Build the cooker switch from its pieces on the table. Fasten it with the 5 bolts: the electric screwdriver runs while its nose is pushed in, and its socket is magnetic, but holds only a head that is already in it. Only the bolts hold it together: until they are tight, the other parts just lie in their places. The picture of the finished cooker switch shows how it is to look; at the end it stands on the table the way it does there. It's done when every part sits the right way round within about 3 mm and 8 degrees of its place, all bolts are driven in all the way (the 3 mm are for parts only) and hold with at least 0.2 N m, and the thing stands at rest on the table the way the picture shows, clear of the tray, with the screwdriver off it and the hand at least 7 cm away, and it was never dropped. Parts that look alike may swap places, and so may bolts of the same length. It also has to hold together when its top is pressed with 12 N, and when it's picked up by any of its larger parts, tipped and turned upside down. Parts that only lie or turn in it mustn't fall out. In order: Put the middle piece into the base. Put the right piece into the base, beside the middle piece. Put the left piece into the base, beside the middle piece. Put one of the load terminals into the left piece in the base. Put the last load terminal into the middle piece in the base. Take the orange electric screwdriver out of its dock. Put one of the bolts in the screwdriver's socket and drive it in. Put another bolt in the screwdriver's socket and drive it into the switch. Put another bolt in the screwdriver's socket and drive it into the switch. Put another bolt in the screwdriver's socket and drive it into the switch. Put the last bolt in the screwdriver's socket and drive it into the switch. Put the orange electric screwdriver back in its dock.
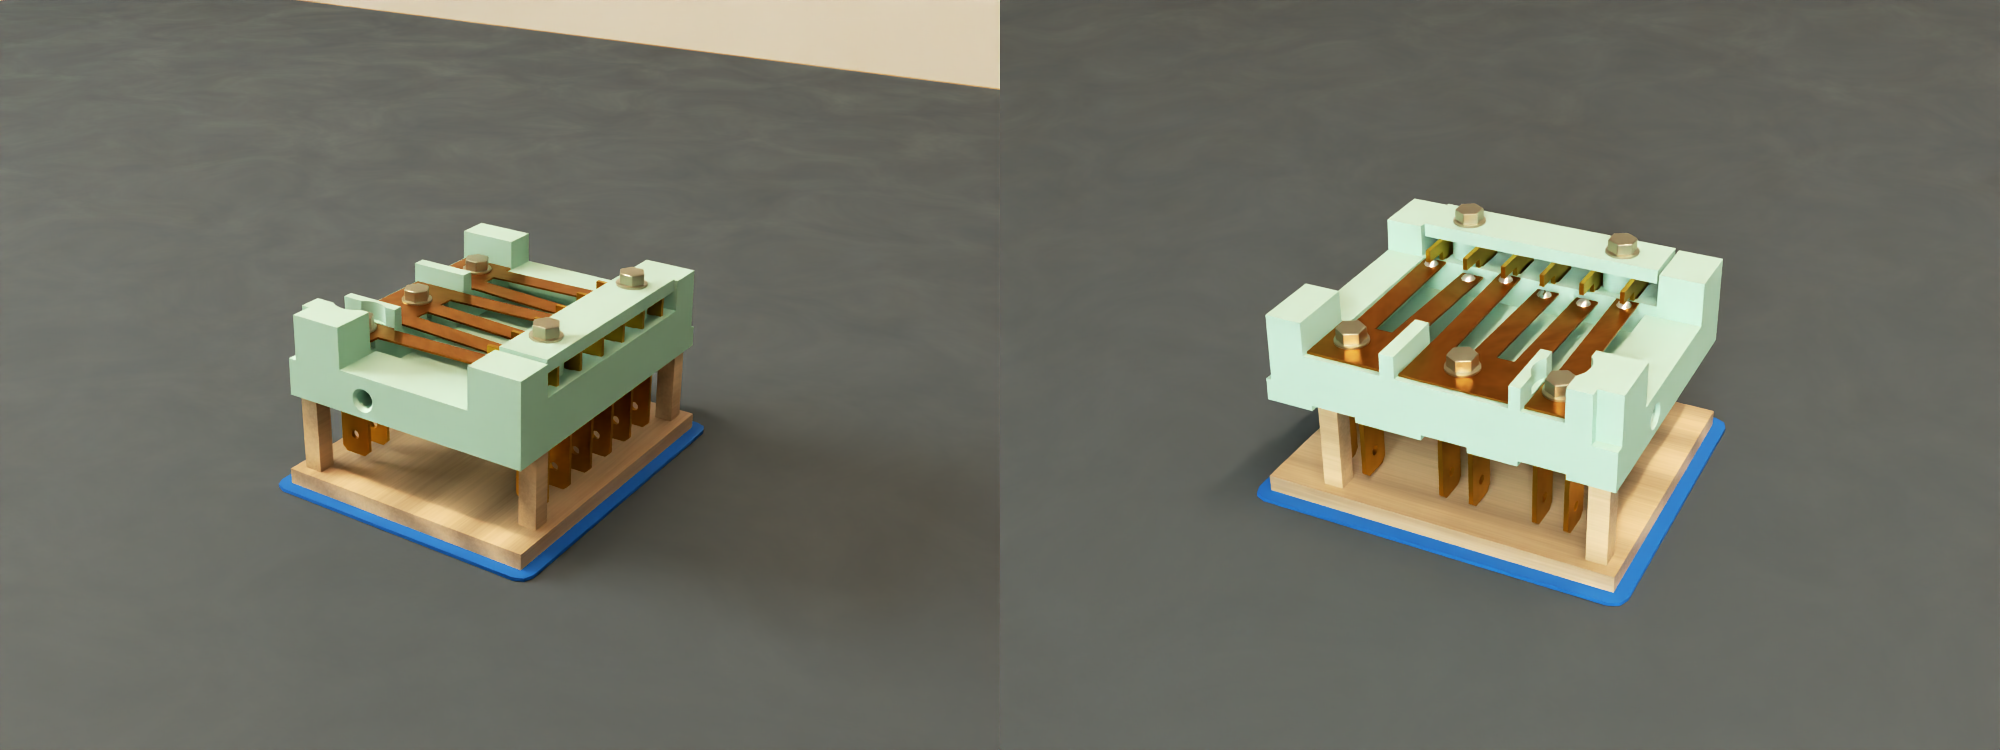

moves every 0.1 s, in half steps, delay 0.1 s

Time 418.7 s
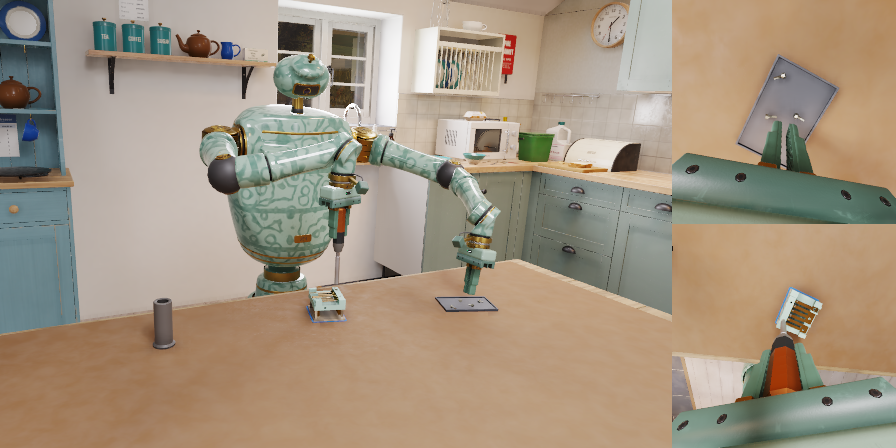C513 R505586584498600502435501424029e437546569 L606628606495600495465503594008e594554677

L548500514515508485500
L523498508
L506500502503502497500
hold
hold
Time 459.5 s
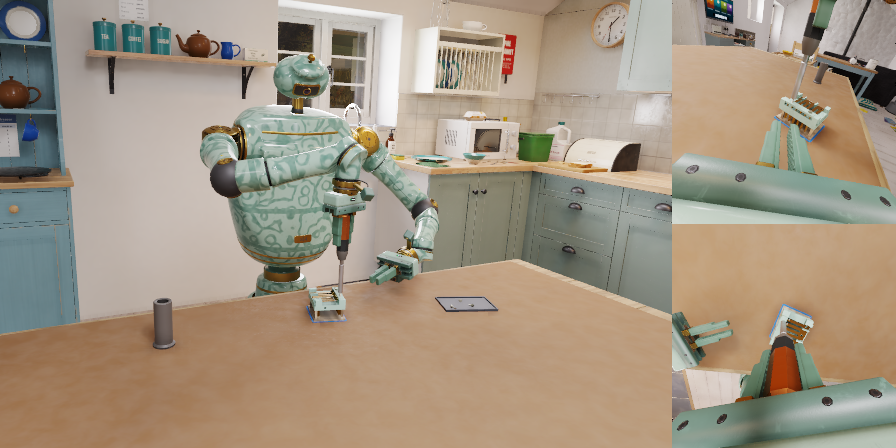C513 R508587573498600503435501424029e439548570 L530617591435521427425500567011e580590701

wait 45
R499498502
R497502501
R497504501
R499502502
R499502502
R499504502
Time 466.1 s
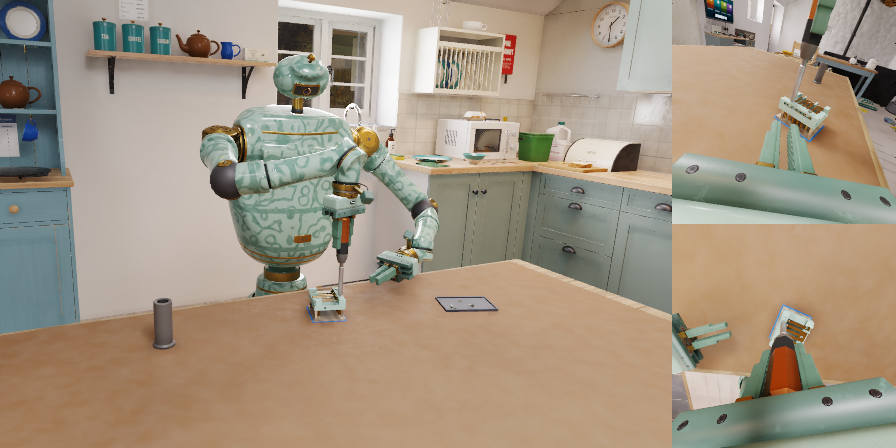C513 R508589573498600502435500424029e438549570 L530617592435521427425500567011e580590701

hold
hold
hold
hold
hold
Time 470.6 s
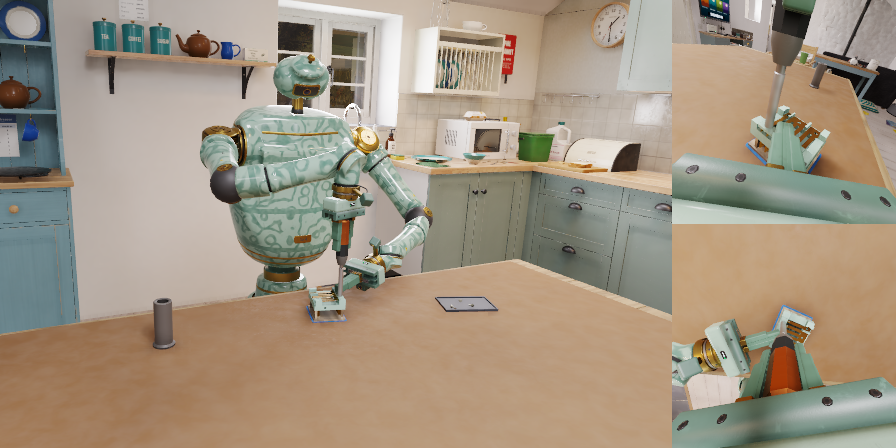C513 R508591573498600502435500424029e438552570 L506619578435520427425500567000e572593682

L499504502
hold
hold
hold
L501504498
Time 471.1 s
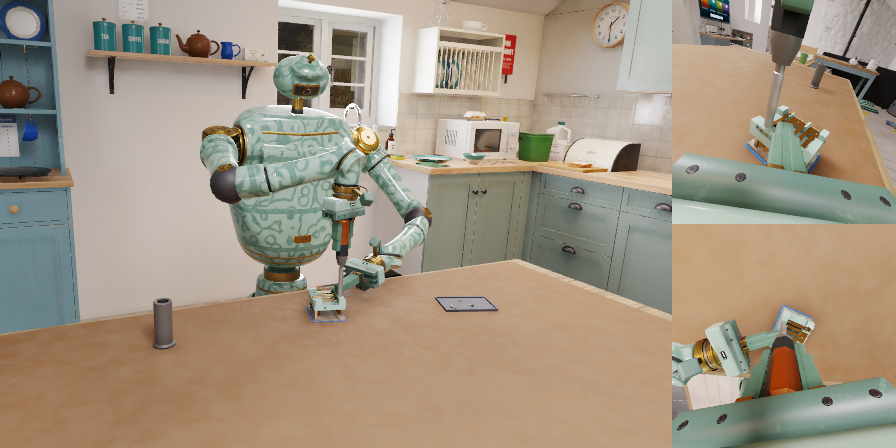C513 R508591573498600502435500424029e438552570 L506619578435520427425500567000e572594683

hold
hold
hold
hold
hold
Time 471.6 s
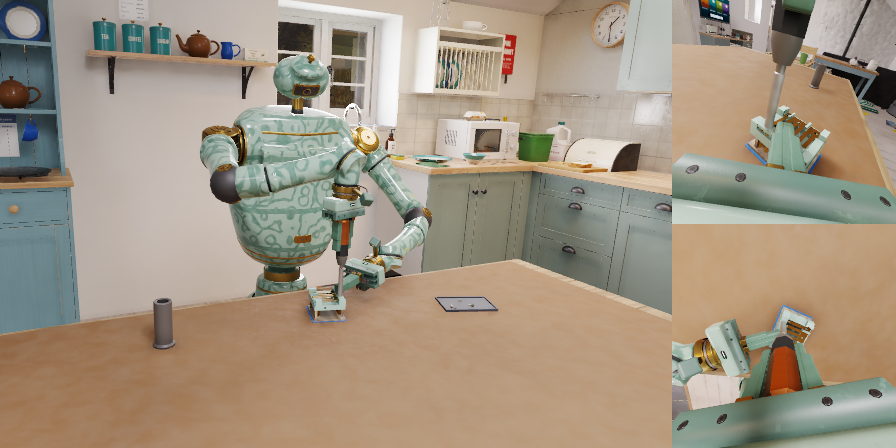C513 R508591573498600502435500424029e438552570 L506619578435520427425500567000e572594682

hold
hold
hold
hold
hold
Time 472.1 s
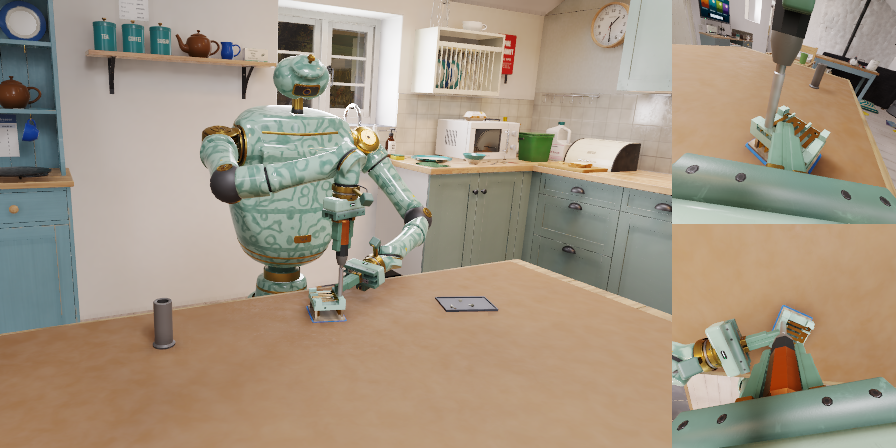C513 R508591573498600502435500424029e438552570 L506619578435520427425500567000e572594682

R500506500
R498490499
R497468501
R497468501
R497478501
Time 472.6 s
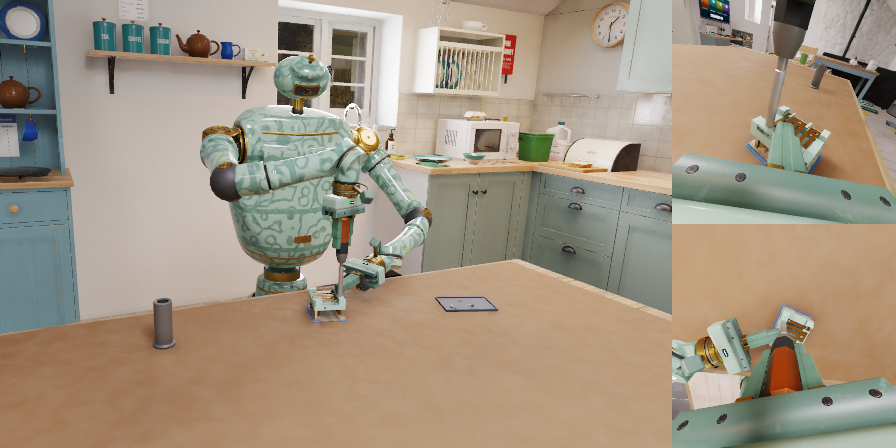C513 R508586573498600502435501424029e438548569 L506619578435520427425500567000e572594682

L501502503
L501500503
L510492507497502492500
L521484511491504481500
L535486515481512459500
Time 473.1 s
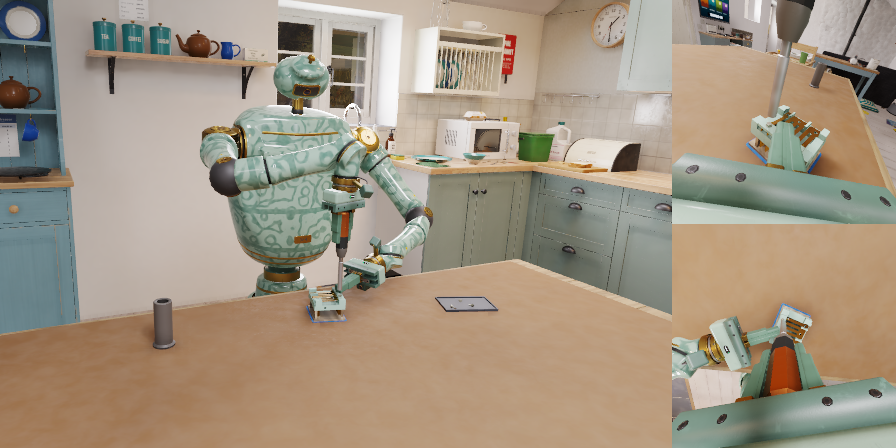C513 R507586573498600502435501424029e438547569 L508618579435521427426504567000e575590683

L546494513470520437500
L552504511464526426500
L554510512463530423500
L554510512463534423500
L554508510463538423500
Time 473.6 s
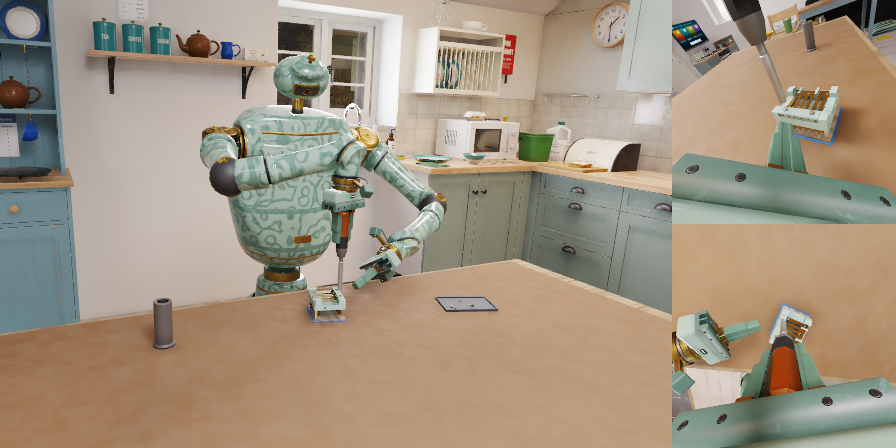C513 R507586573498600502435501424029e438547569 L521619582439540432463562569000e585580684

L554506510465542424500
L556506511467546425500
L555508515468550428500
L555510515471552431500
L555508515471556431500
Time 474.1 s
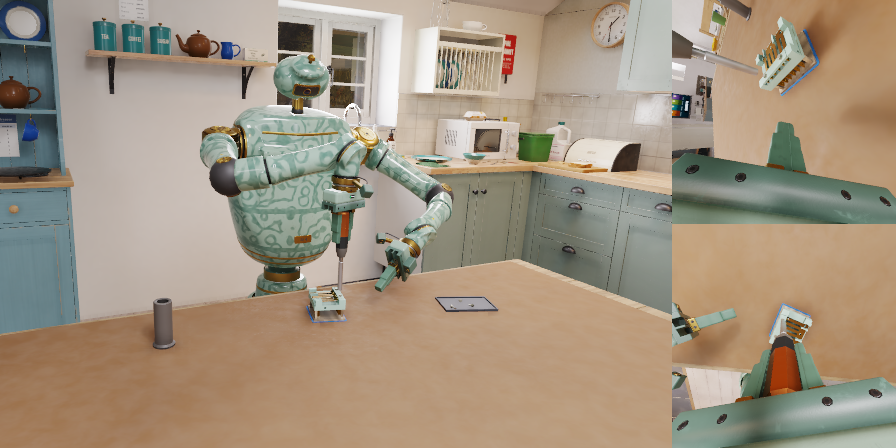C513 R507586573498600502435501424029e438547569 L537621585446559440541580543000e589573685

L553510514473560432500
L553508514476562435500
L553508514477566438509
L554506512478568439500
L555508513482570440500
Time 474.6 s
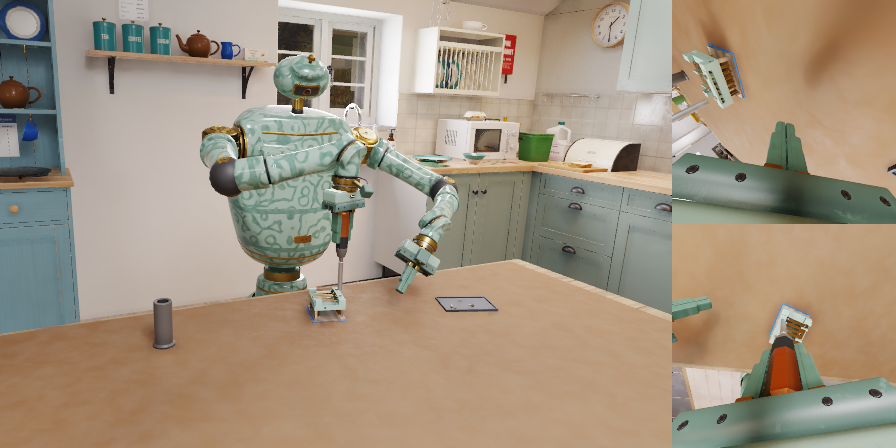C513 R507586573498600502435501424029e438547569 L553623589458578453591536479008e591568684

L556508511484572445500
L555508513485576448500e504480486
L555506513487578449500
L553506514491580450500
L552506516493582456500
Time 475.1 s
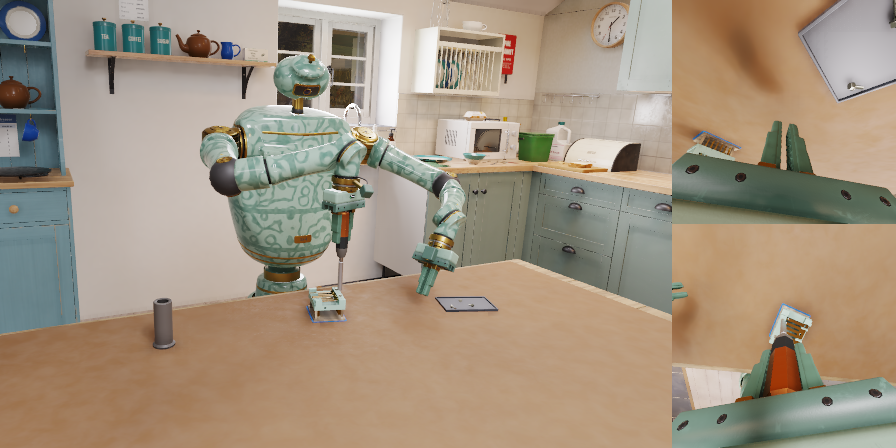C513 R507586573498600502435501424029e438547569 L566625591470589466565494424008e592564681

L556504515494584458500
L556506515498584460500
L556506515499586462500
L558504516502588466500
L558502516504588469500
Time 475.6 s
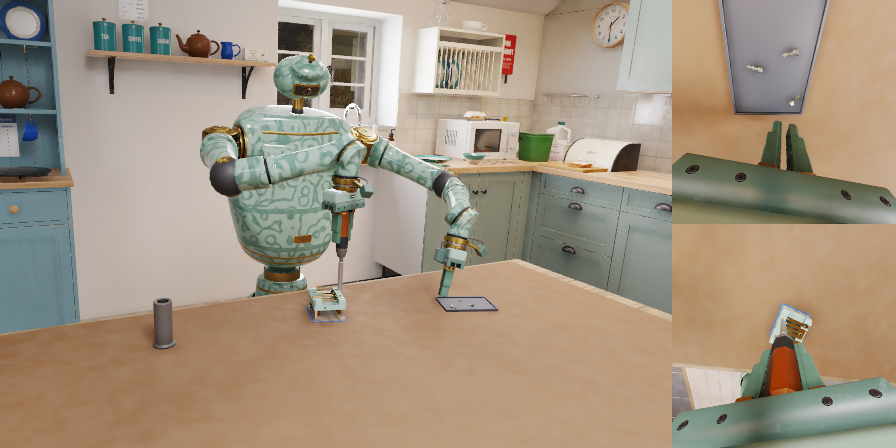C513 R507586573498600502435501424029e438547569 L581627595484597482486480403008e591562677

L556502515510590472500
L555502513511588474500
L549502512511576481500
L535500511510558487500
L521500507506536492500
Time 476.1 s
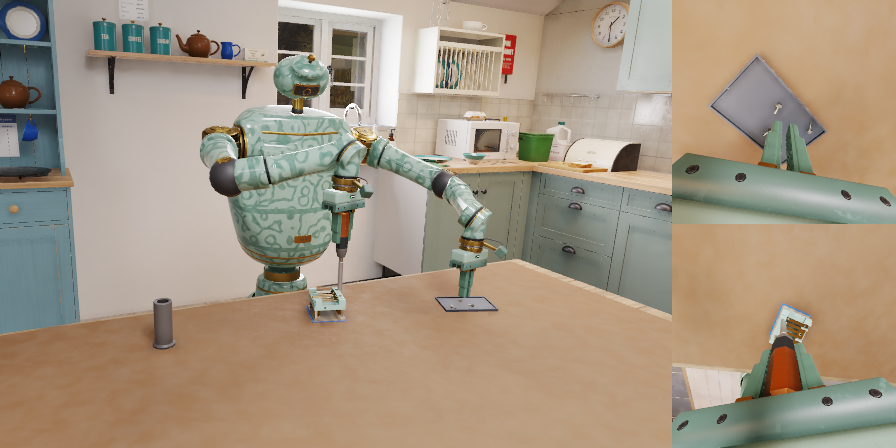C513 R507586573498600502435501424029e438547569 L595628599498600498420497441008e589561672

hold
hold
hold
L499498502
hold
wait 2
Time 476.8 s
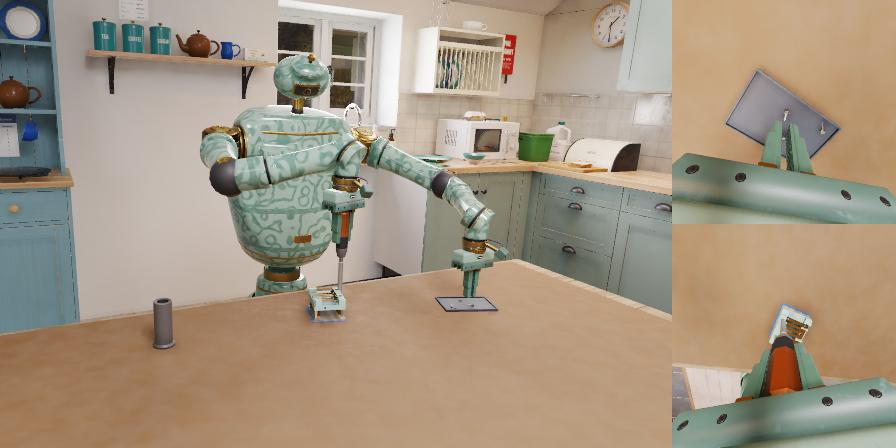C513 R507586573498600502435501424029e438547569 L597628600500600500414500450008e589561671

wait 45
L500504500
L499510497500498500500e497498492
L499518497500496500500
L499524497500496500500
L498522499
L499516502
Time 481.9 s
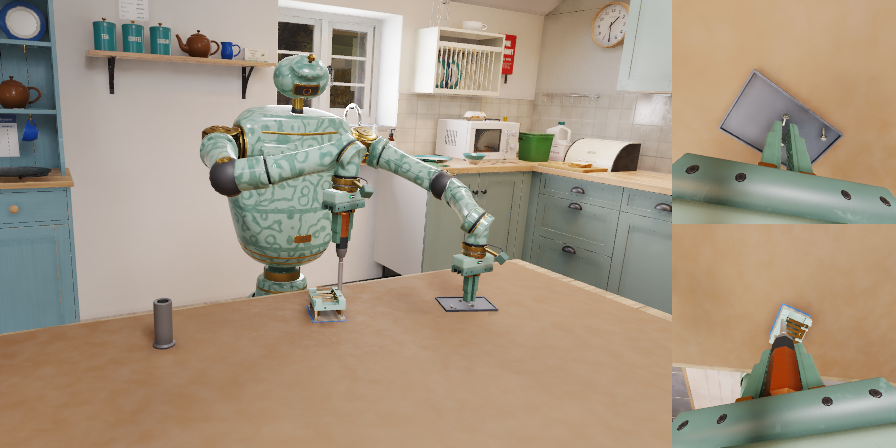C513 R507586573498600502435501424029e438547569 L597633599500600500415500448008e587563670

L499508502
L499504502
hold
hold
L499500502500500500497
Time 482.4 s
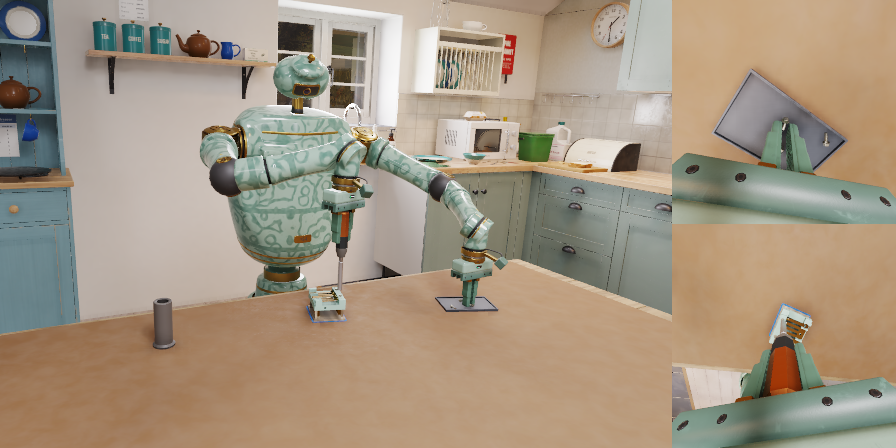C513 R507586573498600502435501424029e438547569 L597634599500600500415500448008e587564670

hold
hold
L499500502500500500497
hold
hold
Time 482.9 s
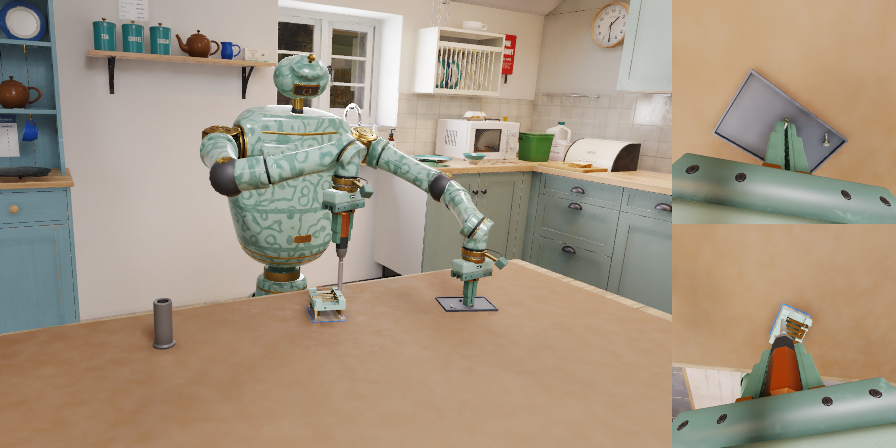C513 R507586573498600502435501424029e438547569 L597634599500600500415500448002e587564670

L499500502500500500505
hold
hold
hold
hold
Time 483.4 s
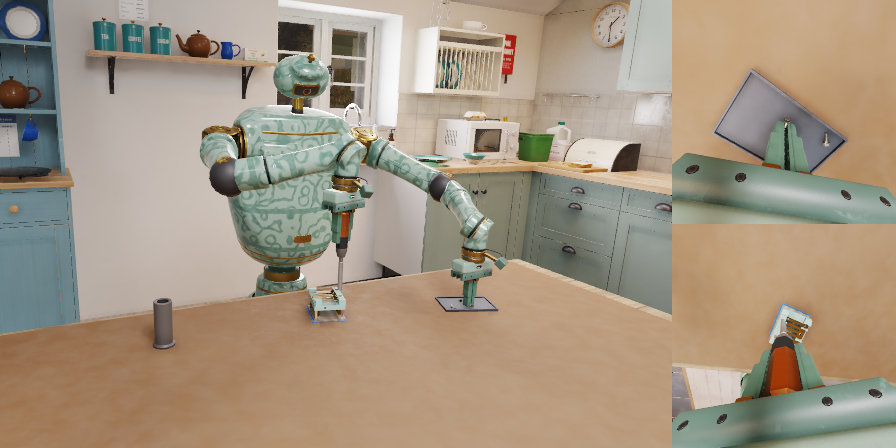C513 R507586573498600502435501424029e438547569 L597634599500600500415500448002e587564670

hold
hold
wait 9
R507490505 L500492500
R517478512 L500478500500498500500
R538468527 L496458498497490501500
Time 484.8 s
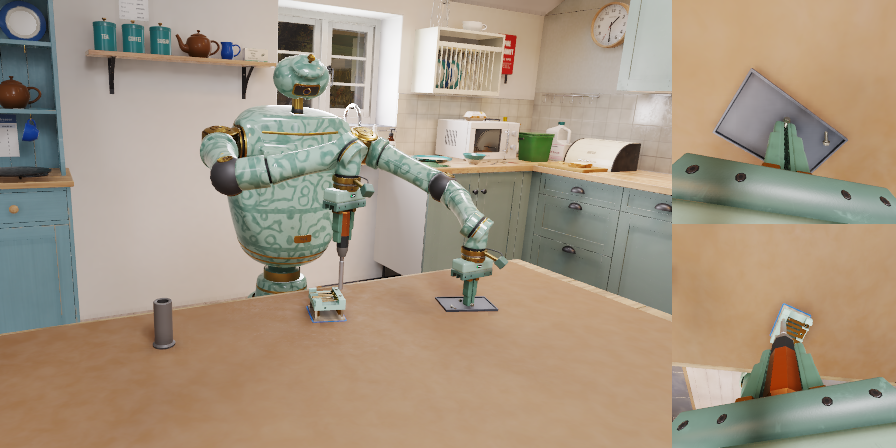C513 R509584574498600503435501424029e440545570 L597633599500600500415500447003e588563670

R562460548 L488442497496476505500
R575462558e576470530 L477444497493454512500
R576468556 L468458497490432518500
R559482545 L460474496491418522500
R534496528 L457486494492416525500
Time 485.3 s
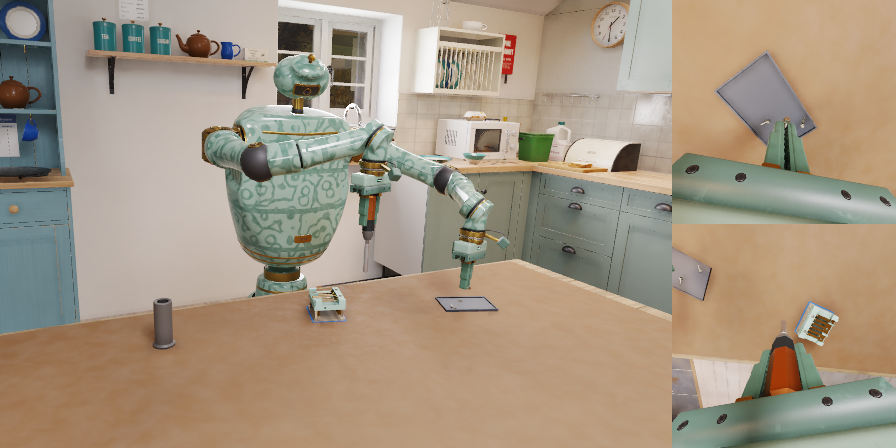C513 R528576588498600502435500424029e458537577 L590620598489599489458485410003e592558676

R514504513 L454492496493416527500
R504502506 L457496494496416531500e510498528
L459496495498416534500
L458496497499416537500
L459496500503418538500
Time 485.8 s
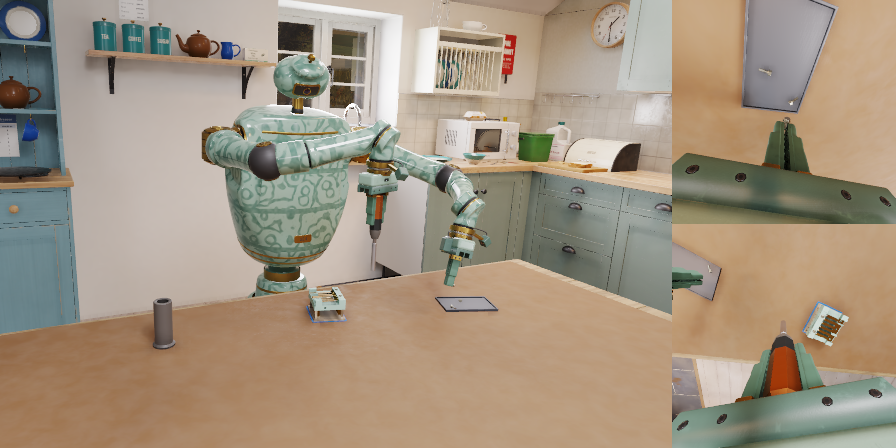C513 R529577589498600502435501424029e460538579 L580620596477594474532482407003e594559683

L458496497506420542500
L460494496509422545500
L460494498510426548500
L460494498512426549500
L459494495513428551500
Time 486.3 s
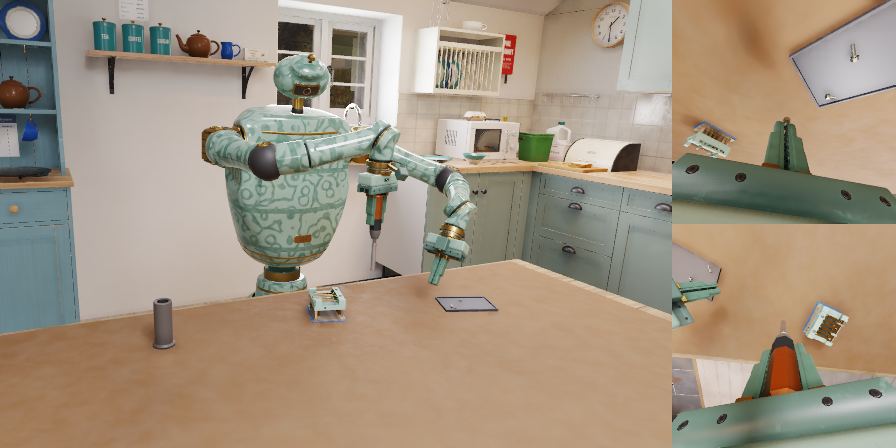C513 R529577589498600502435501424029e460538579 L569619595464584459587515453003e595561689

L459496495516430555500
L460498498519432556500e502504516
L460496496520436559500
L460494496522438561500
L462496497523440562500
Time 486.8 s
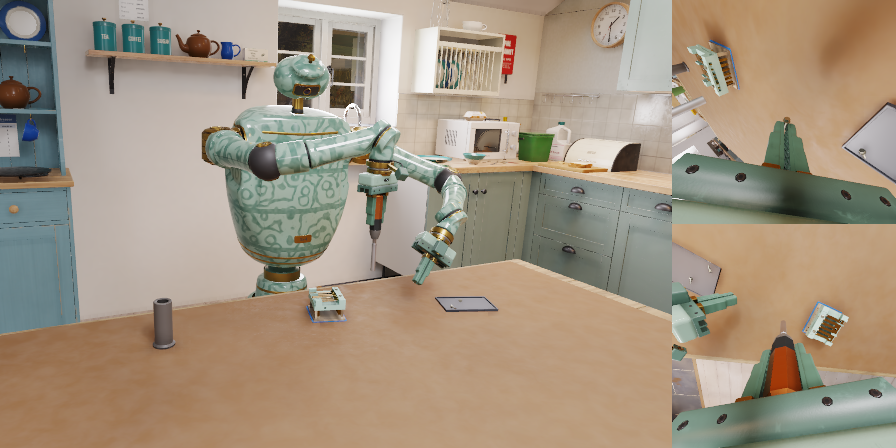C513 R529577589498600502435501424029e460538579 L558618594452570447575564516003e595563694

L464494498525444563500
L463494499526448566500
L460494498529448569500
L458494497531452570500
L460494498531456570500
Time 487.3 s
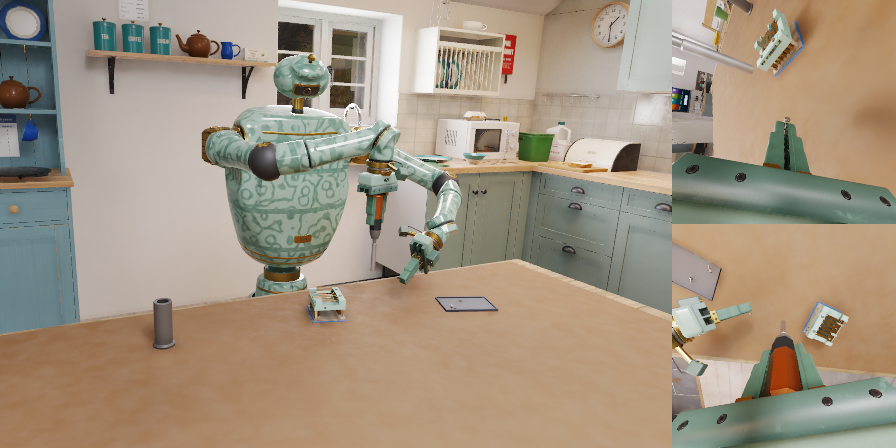C513 R529577589498600502435501424029e460538579 L548617594443552437507580559003e594567696

L461494499532460572500
L463496499534464573500
L461496501536466574500
L459494500536468574500
L455496494533474571500e468554508
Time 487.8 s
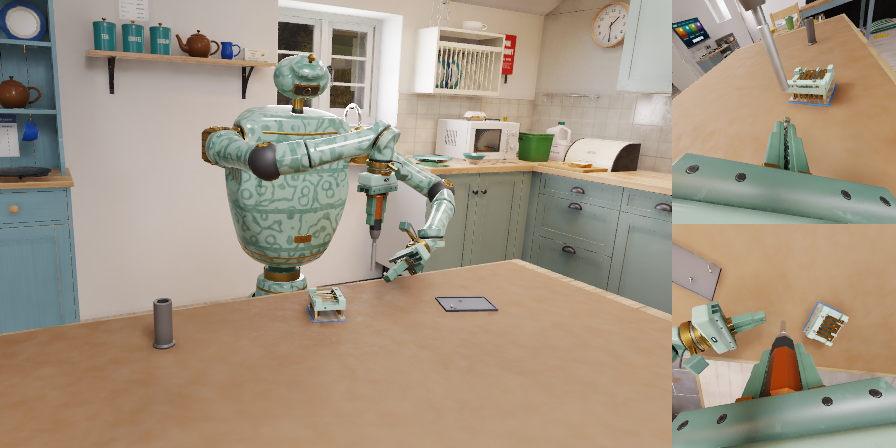C513 R529577589498600502435501424029e460538579 L536616593436530429436530570003e590575698

L454498487531480565500e459564504
L457500484522486546500
L467502481511492524500e473532486
L480502485504498511500
hold
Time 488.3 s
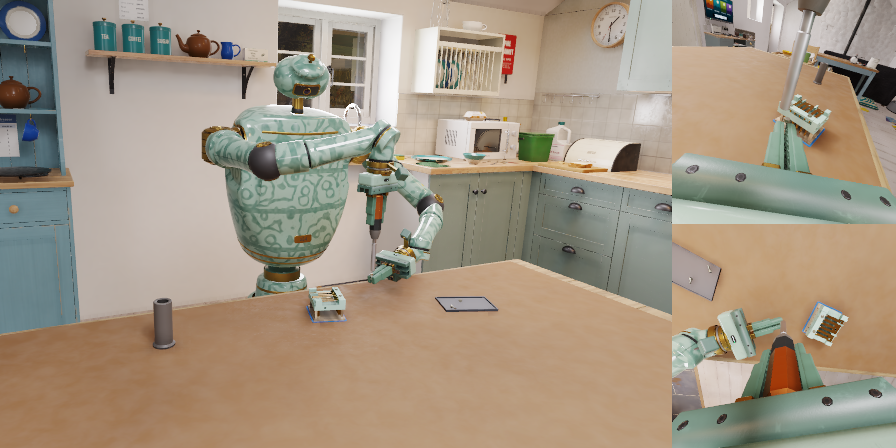C513 R529577589498600502435501424029e460538579 L527616589435520427425499567003e582586696

hold
hold
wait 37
R497498501
R494500504
R491504505
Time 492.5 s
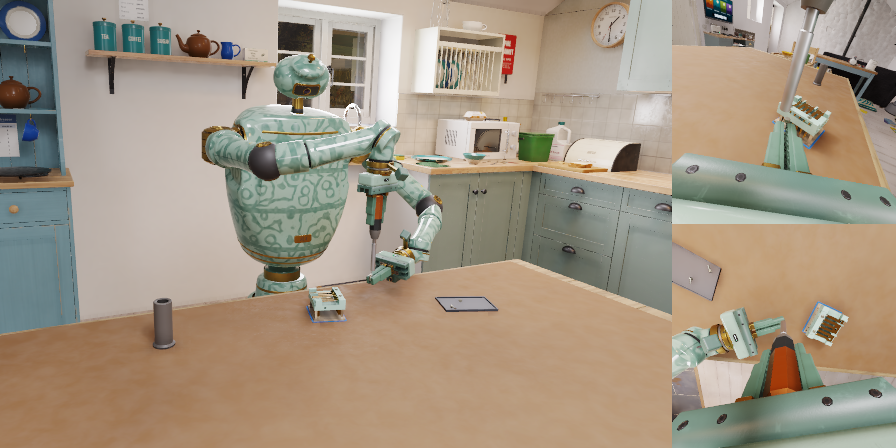C513 R529577589498600502435501424029e460538578 L527616589435521427425499567003e582586696

R491504505
L500498500
hold
R499498502
hold
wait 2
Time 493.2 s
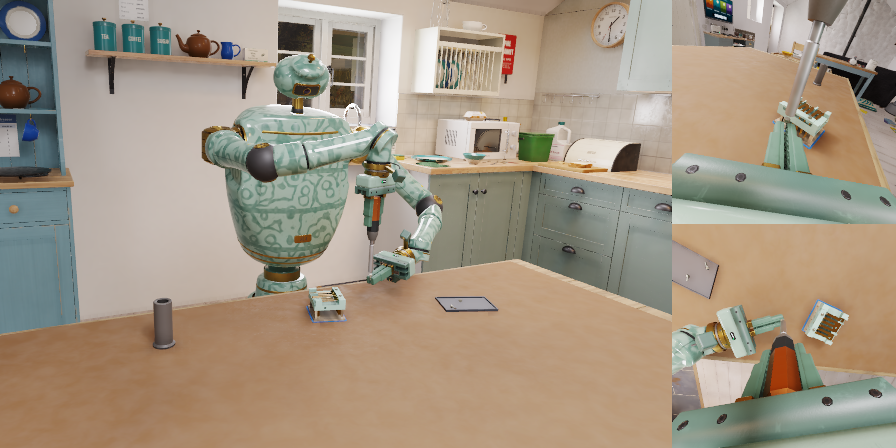C513 R527578590498600502435501424029e459539578 L527616589435521427425499567003e582586696

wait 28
R500498500498500499500
R500502500
R499506502
R499506502
R499508502
R498508504
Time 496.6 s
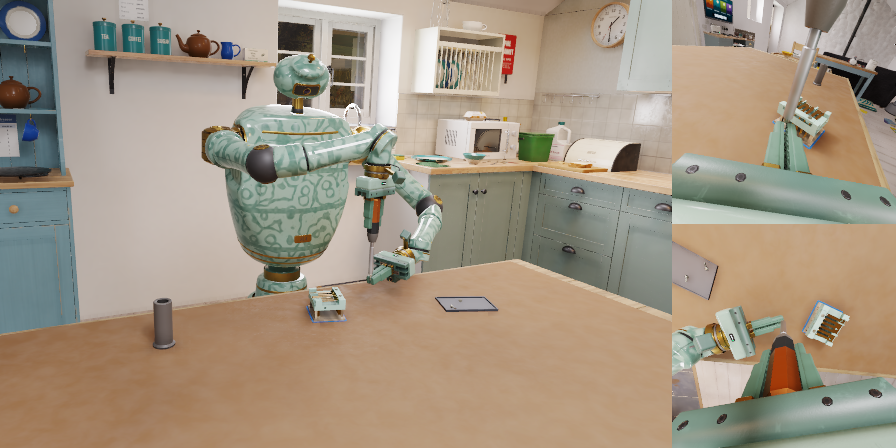C513 R528580590499600502435500424029e459540578 L527616589435521427425499567003e582586696

R497508503e500516500
R497510501
R497512501
R497512501
R497510501 L498494499491500505500
